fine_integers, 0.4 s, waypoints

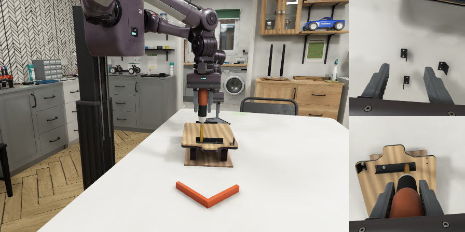R 495 -274 207, 0 0 -100, -98 -19 0, 34. L 477 87 92, 0 0 -100, -96 -26 0, 50. Base. Camera 633 -1108 395, -27 93 -25, 96 28 1
49453,-27365,20728,-24266,19925,-55,3446,47667,8719,9228,24970,-19046,45,5004,0,0,0

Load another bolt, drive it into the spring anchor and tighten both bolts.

49435,-27516,21127,-24256,20080,-106,45,47722,8638,9260,25003,-19034,95,5004,6,21,3
